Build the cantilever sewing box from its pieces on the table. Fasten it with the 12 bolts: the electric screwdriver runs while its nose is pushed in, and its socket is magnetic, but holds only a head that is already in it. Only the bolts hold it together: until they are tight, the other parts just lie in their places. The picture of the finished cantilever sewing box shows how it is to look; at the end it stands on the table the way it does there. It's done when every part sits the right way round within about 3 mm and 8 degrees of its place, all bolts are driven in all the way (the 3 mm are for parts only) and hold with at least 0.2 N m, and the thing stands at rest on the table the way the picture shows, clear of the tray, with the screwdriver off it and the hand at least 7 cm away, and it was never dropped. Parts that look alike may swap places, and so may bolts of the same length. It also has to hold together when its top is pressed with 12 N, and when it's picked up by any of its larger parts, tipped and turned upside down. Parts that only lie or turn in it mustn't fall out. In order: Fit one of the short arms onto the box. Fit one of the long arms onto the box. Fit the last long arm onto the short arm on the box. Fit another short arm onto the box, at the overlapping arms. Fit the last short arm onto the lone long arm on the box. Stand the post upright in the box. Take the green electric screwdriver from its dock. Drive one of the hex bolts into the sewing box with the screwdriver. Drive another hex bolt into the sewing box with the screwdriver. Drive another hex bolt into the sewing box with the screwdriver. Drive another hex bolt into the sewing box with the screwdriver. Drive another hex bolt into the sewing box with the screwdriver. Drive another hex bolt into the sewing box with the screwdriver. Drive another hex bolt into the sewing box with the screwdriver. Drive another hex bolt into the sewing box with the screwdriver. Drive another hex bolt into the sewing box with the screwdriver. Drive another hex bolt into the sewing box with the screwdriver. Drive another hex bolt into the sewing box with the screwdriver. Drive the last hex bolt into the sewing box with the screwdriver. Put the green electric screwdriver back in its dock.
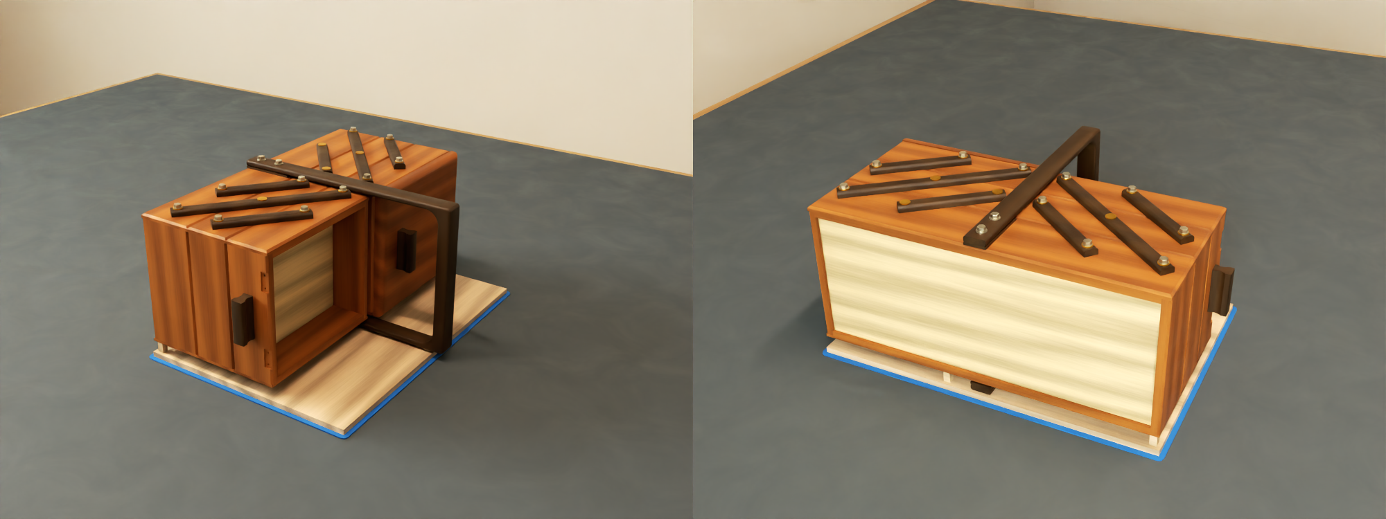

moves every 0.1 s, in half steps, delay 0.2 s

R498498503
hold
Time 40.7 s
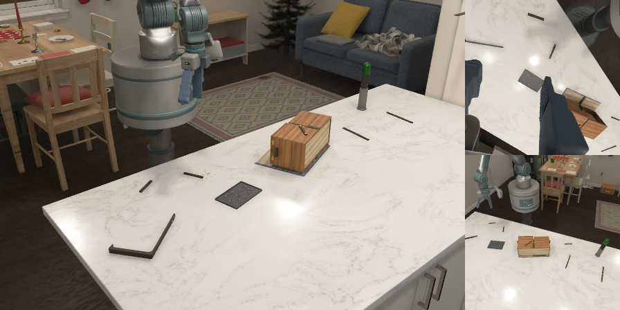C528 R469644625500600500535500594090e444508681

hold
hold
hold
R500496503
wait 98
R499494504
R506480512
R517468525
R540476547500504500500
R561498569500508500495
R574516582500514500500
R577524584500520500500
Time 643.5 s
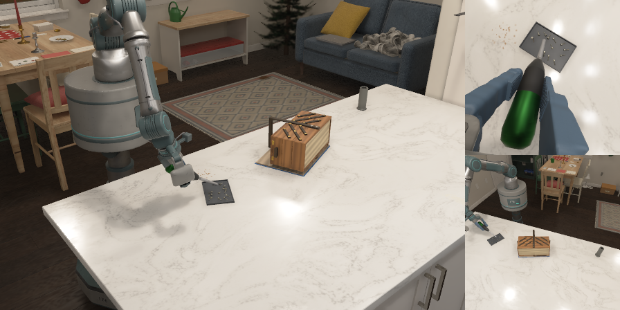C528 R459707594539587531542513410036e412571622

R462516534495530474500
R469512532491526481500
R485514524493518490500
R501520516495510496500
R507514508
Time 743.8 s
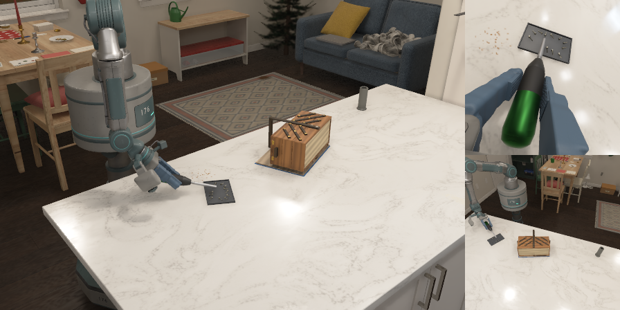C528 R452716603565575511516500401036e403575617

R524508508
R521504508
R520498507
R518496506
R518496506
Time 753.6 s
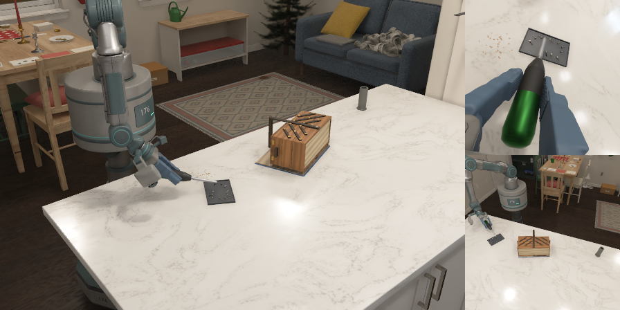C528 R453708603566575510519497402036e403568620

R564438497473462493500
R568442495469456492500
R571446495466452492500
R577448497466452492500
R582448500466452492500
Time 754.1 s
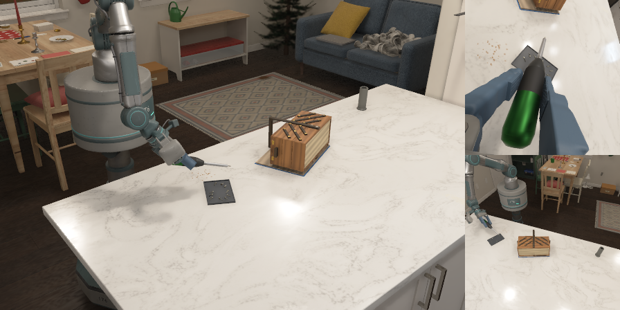C528 R468694602565575514549473417036e412558628

R584446504467452491500
R584446507465452490500
R583446512465452490500
R586446518467450491500
R587448524467450491500
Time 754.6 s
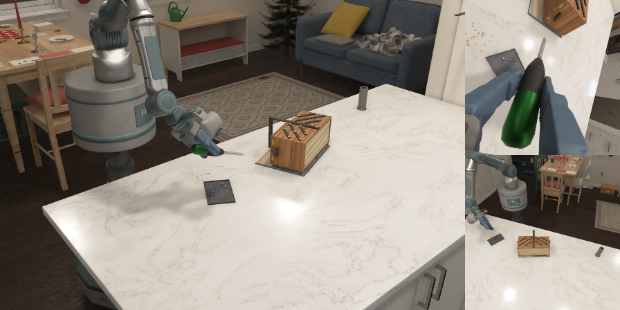C528 R490682603563575519574449457036e422554636

R588450529465452490500
R587450534465452490500
R585450540468452489500
R584450544468450489500
R585450550468450489500
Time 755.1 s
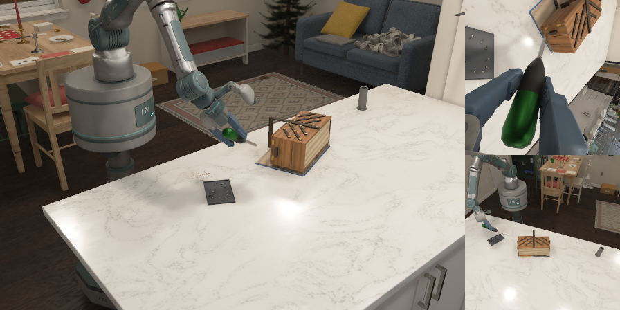C528 R512670610559577523578438509036e432551646

R584450554467450488500
R583452559467450488500
R580454564468450489500
R579456568468450489500
R575460570468450489500
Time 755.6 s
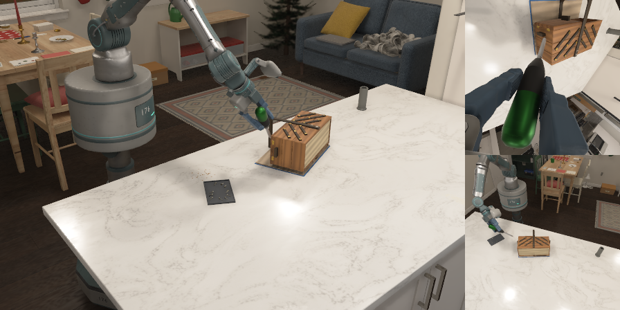C528 R534659624555579527557441557036e441549656

R571462572469450488500
R566462576469450488500
R565462577469450488500
R564462579467450488500
R561466579468450489500
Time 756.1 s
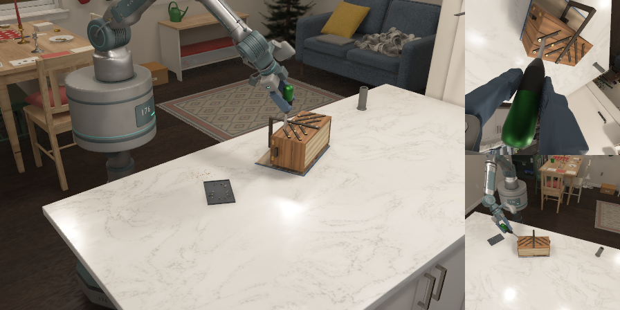C528 R552651642551581528518458589036e449549667

R557470581469452488500
R554476582469452488500
R551480582469452488500
R550486577473456490500
R551492569477462491500
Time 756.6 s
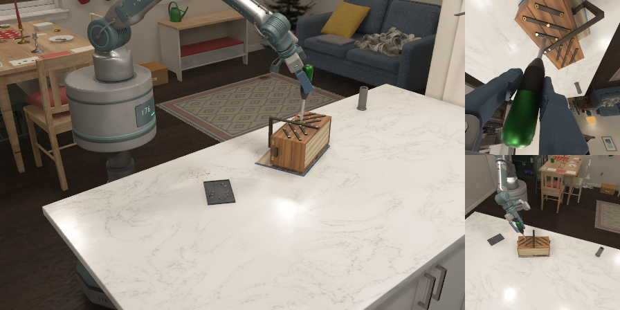C528 R567645662547584526474485595036e456550678

R549504558483470493500
R541518545489480495500
R524528525495490496500
R507528508
R496514499
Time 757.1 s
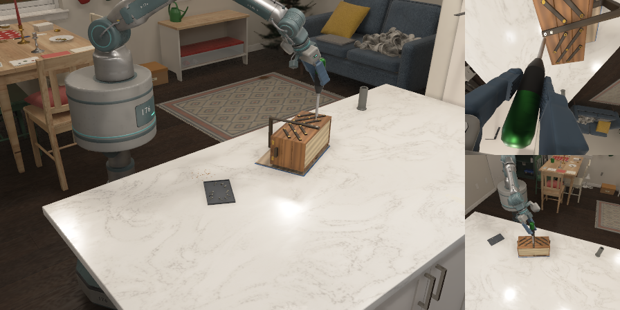C528 R578649676545586525452499588036e463558685

hold
hold
hold
R497496500
hold
hold
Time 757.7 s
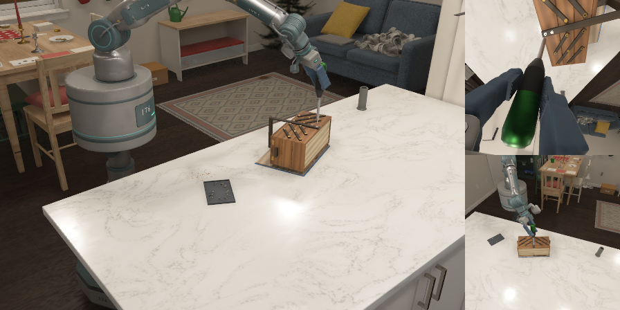C528 R578651676546585526452499588036e464559684

hold
hold
R497494500
hold
hold
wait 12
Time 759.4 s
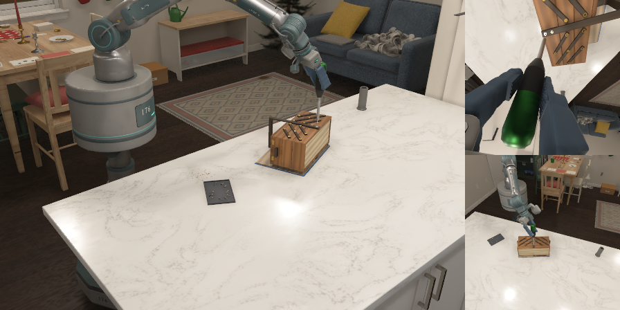C528 R578651676546585526452499588036e464559684

hold
hold
hold
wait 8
R496498499
R495502496
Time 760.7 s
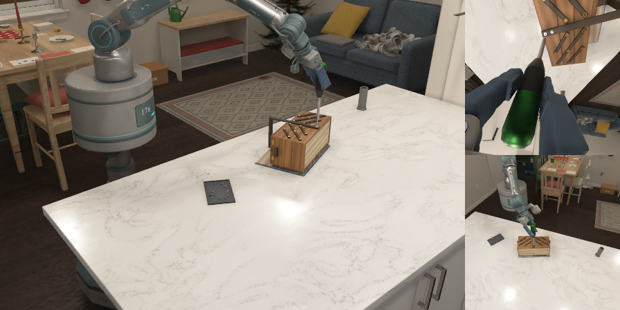C528 R578651676546585526452499588036e464559684

R495506496
R495508496
R494506498
R496504499498500499500
R497502500
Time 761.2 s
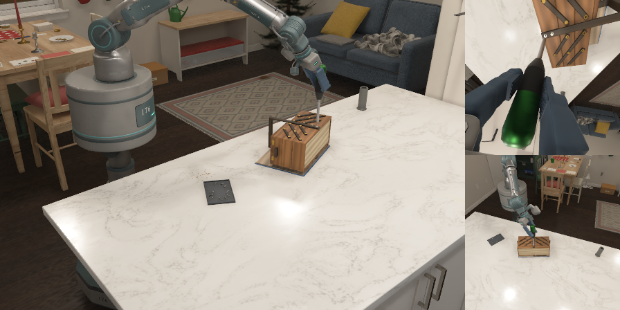C528 R578654675546585526452499588036e464560684

R497502500
R496502499
hold
hold
R497494500
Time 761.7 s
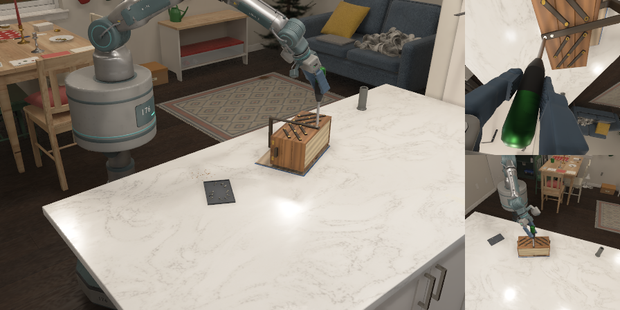C528 R578655675546585525452500588036e465560684

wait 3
R497500500
R497504500
R497508500
R496508499
R496510499
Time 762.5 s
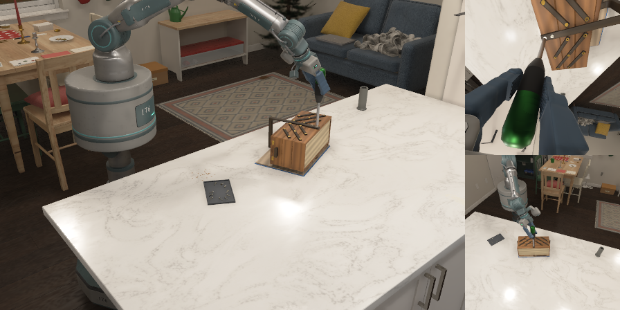C528 R578657675546585525452500588036e465561684

hold
R498508499
hold
hold
R497508500
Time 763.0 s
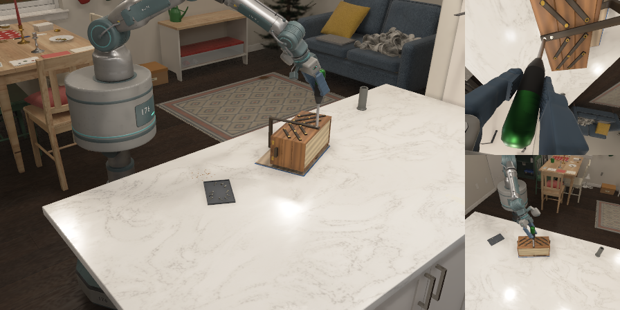C528 R578657675546585525452500588036e465562684

hold
hold
hold
R498508499
hold
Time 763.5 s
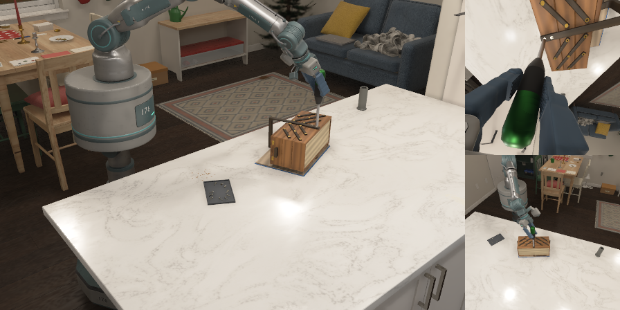C528 R578658675546585525452500588036e465562684

hold
hold
R497508500
hold
R497508500
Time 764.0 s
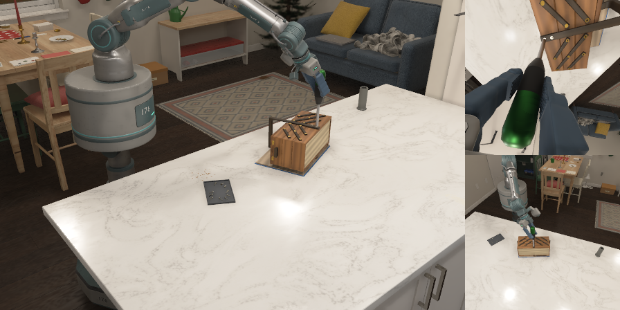C528 R578658675546585526452500588036e466562683

hold
hold
R497508500
hold
hold
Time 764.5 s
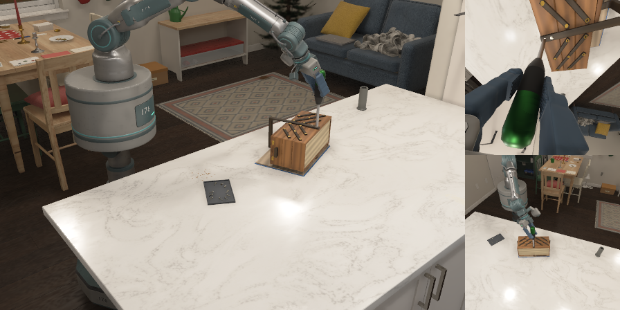C528 R578658675546585525452500588036e466562684

R498508499
hold
hold
R497508500
hold
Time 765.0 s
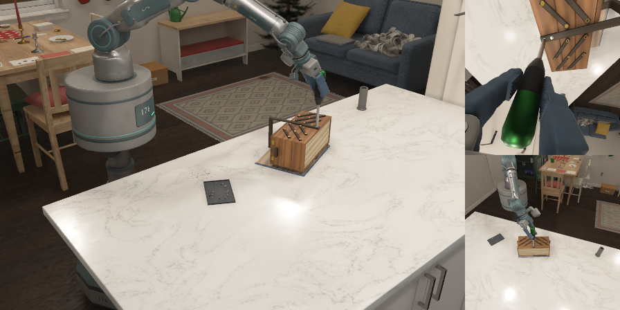C528 R578658675546585526452499588036e466563683

R497508500
hold
hold
hold
R497508500
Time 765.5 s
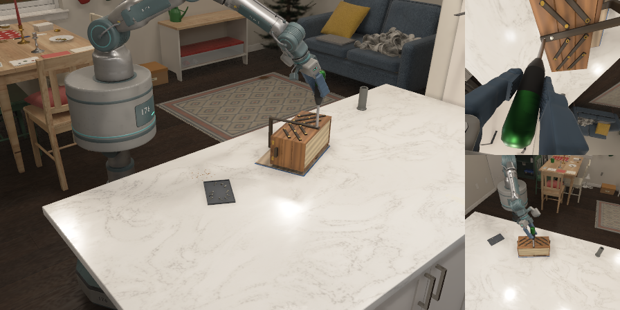C528 R578658675546585525452500588036e466563684

hold
hold
R497508500
hold
hold
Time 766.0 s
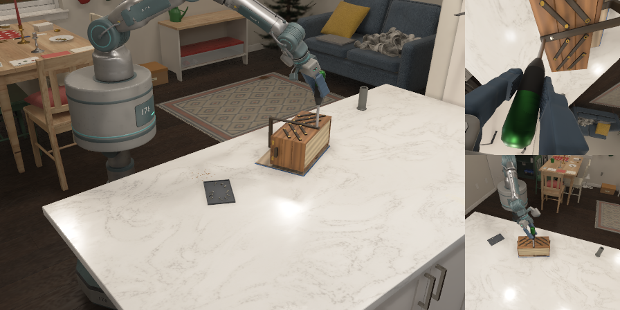C528 R578659675546585525452500588036e466563684

R498508499
hold
hold
R497508500
hold
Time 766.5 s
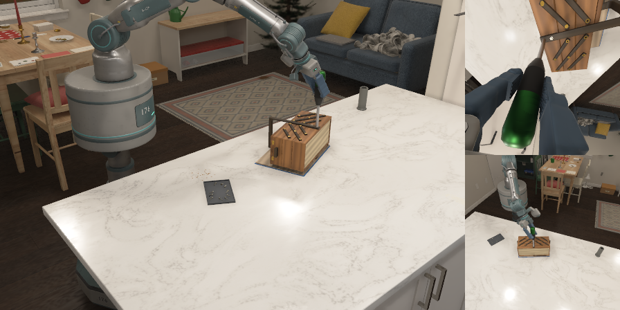C528 R578659675546585526452499588036e466563683

hold
hold
hold
hold
hold
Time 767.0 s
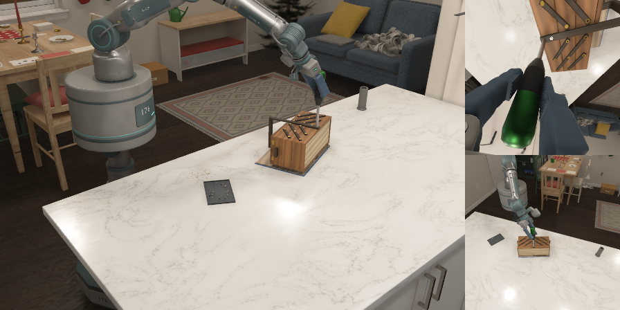C528 R578659675546585525452500588036e466563683

hold
hold
hold
hold
hold
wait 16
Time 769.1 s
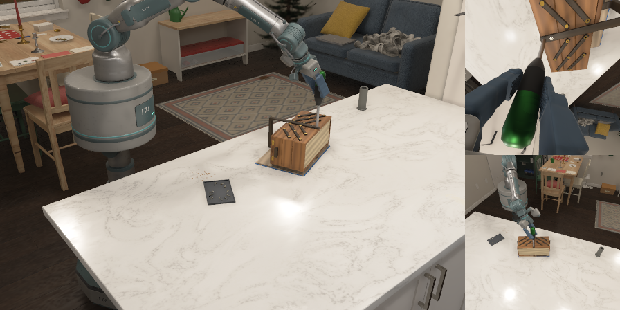C528 R578659675546585525452500588036e466563684

hold
hold
hold
hold
hold
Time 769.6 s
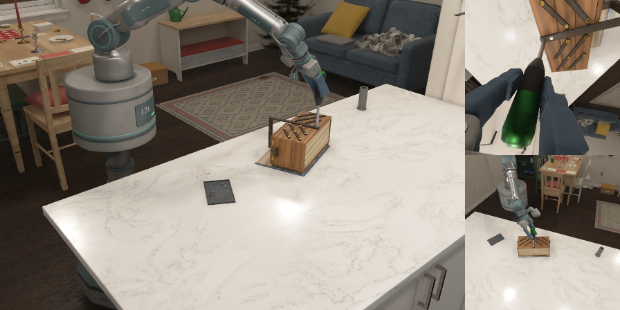C528 R578659675546585525452500588036e466563684

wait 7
R496500499
R496494499
R496490499
R494484498
R489466495
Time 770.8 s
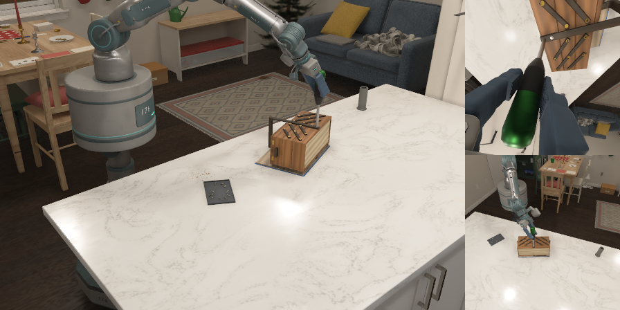C528 R578658675546585525452500588036e465562684

R475448484
R444450464
R423472446
R411494435
R409506431
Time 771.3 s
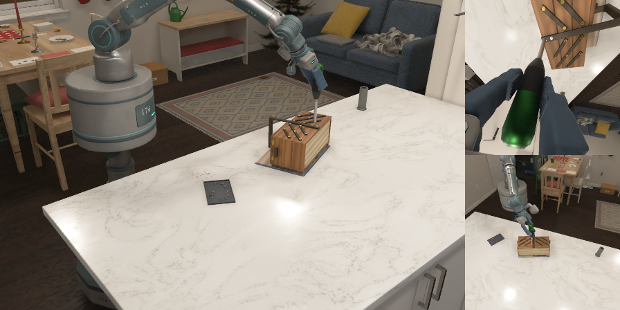C528 R571651670546585525452500588036e458552681

R406514431
R406516431
R404520432
R404520432
R406522436
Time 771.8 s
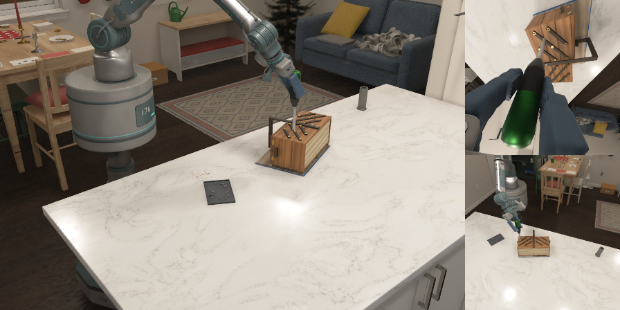C528 R549653653547585525452500588036e447544672

R407522437
R407526437
R407528434
R407530434
R410532437
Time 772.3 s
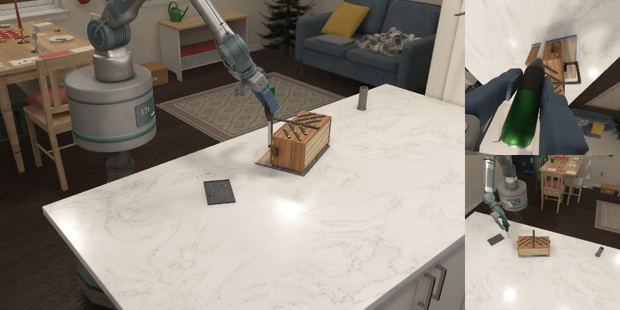C528 R525660636546585526452500588036e438542662

R412536438497498500500
R412540441
R415546443
R422554450
R437562461
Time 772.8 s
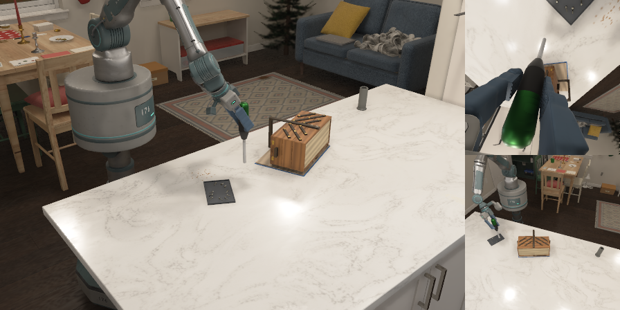C528 R503670619546585526451501587036e430545650

R453564473
R473558485
R486544495
R496522502
hold
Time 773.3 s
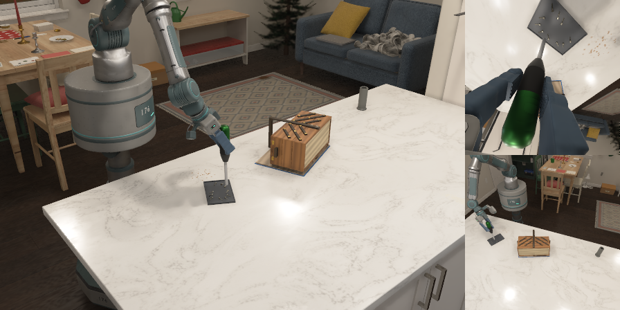C528 R491686611546585526451500587036e429555640

hold
hold
hold
hold
hold
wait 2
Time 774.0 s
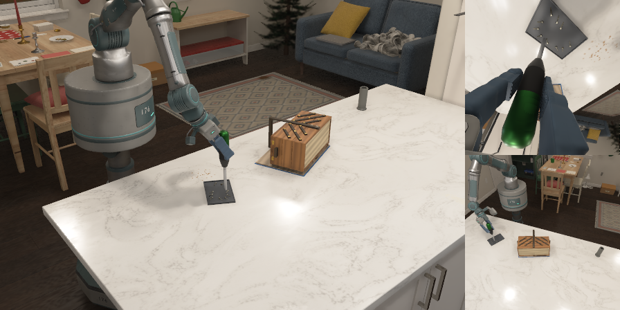C528 R491688611546585525451500587036e429555640

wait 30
R501500496
R505506486
R506512485
R504516491
R501512498
hold
hold
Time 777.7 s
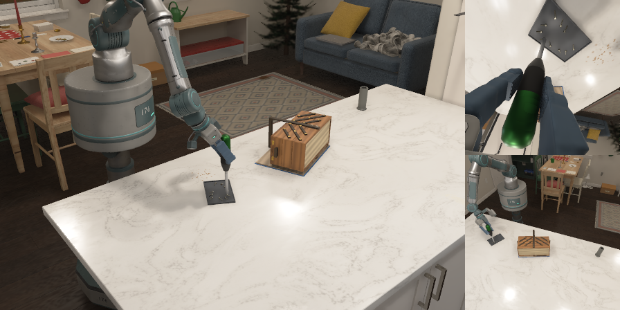C528 R492692608546585526451500587036e430560637

hold
hold
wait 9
R494498501500492500500
R493498500500480500500
R491498498500464500500
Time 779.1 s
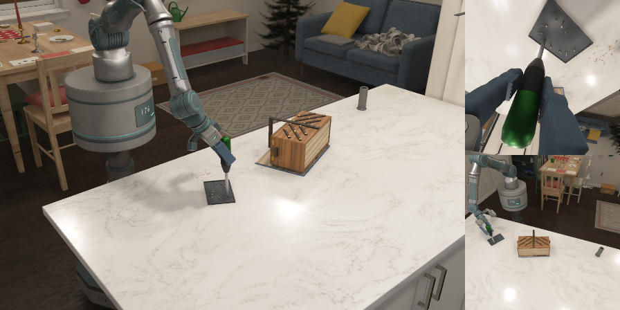C528 R492692609546585526449501586036e430560637

R491498496499456502500
R491500496499450502500
R491500496498450499500
R491498496498454499500
R492498497498462499500
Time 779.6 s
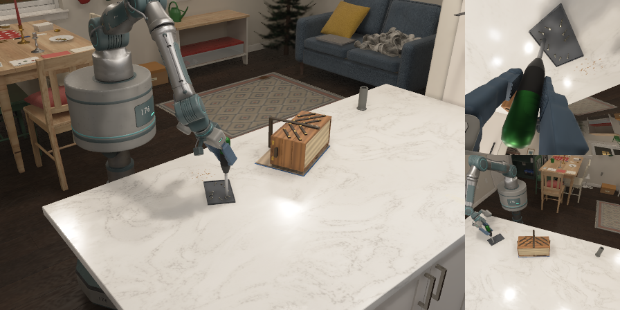C528 R490692607533585542421500561036e432568634

R496498499499476502500
hold
R500488503500502500500
R503476502502510501500
R507472498504522505500
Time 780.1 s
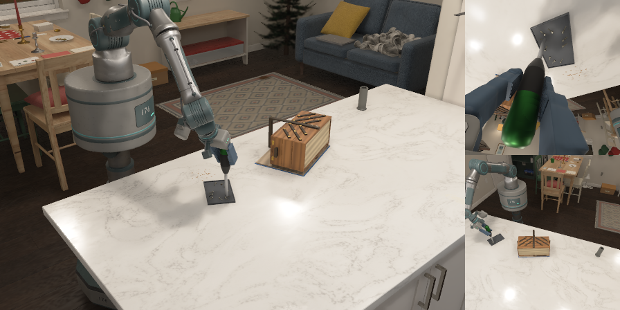C528 R489692606524585547411500546036e433571633

R509478494507534508500
R511486488511544508500
R513490482515552511500
R514492478518558513500
R511494478518560513500
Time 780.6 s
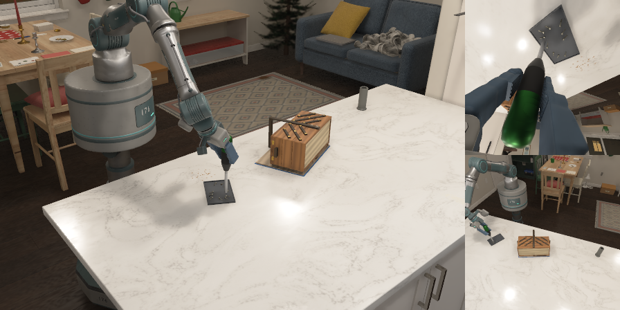C528 R492688604532584545430489571036e432569633

R506494475518558513500
R501494471519558511500
R499496467522558511500
R494500468522558511500
R490502466522558511500
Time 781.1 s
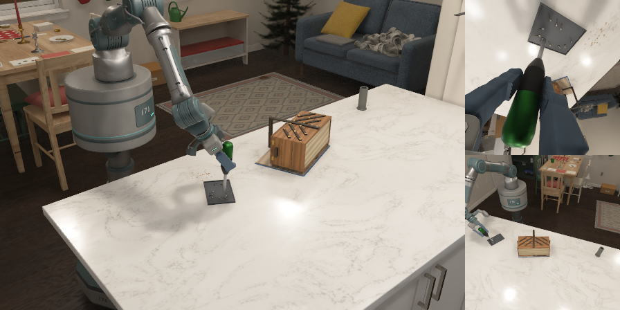C528 R494688596544581539476468592036e428570630

R485504467522558511500
R482504467525556511500
R479506467527556510500
R476508468527556510500
R472510470527556510500
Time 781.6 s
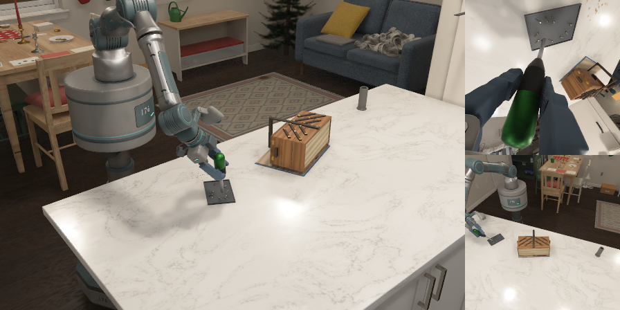C528 R491690587554578532526449582036e424572626

R467512474527556510500
R465514477528554508500
R463518480531554508500
R463518483531554508500
R461520486533554509500
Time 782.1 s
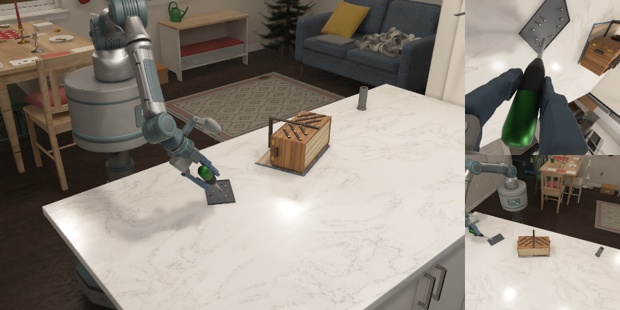C528 R483694580561576524563436544036e418574623

R458518489533552509500
R456520492535552510500
R454520496535552510500
R455522504536550509500
R455520507536550509500
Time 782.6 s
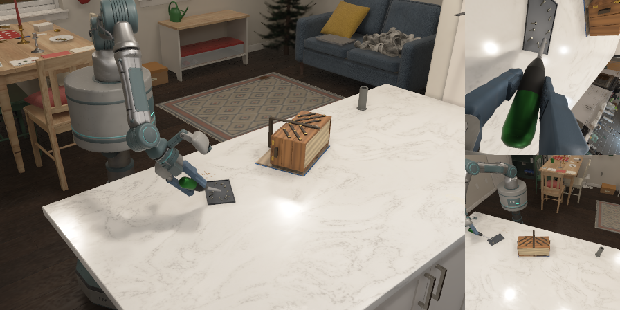C528 R473701577564575518577436490036e412576619

R457522511536550509500
R456520512537550510500
R457520521538548508500
R459516525538548508500
R463514530538548508500
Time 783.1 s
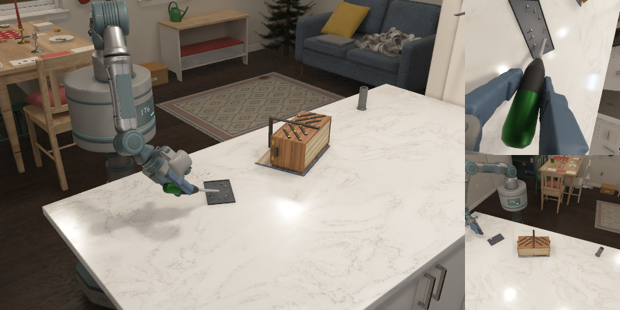C528 R462707579565574513565454439036e406577617

R466512532540548510500
R470510535540548510500
R471508536538546508500
R477504535532540506500
R480504530528532506500
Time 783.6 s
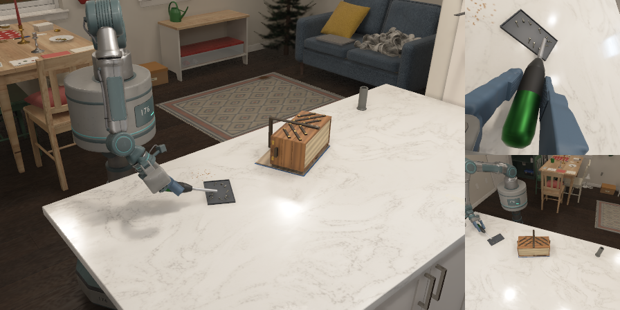C528 R454711586565575511533485407036e402576617

R493510522519520504500
R507518515510512503500
R510516510504504501500
hold
hold
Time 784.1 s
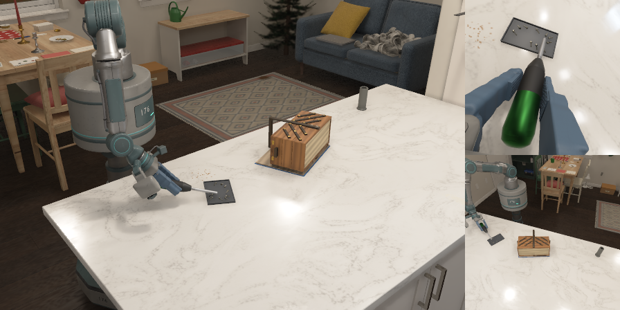C528 R453715591564576511516500401036e403577616

hold
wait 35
R500492503
R500476503499500504500
R505458504498498513500
R513446502497494525500
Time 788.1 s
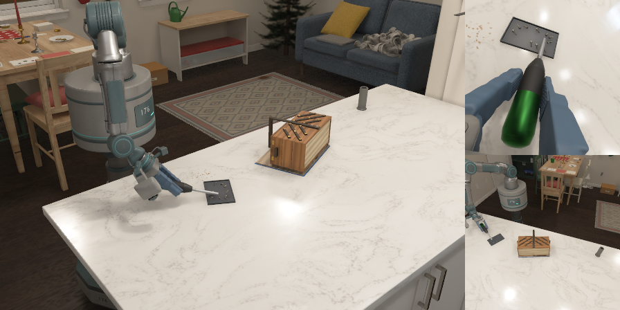C528 R453715591565576511517500401036e403576617

R522446501495490534500
R527448500493488537500
R528452499493490537500
R528456499492492534500
R528460499491492533500
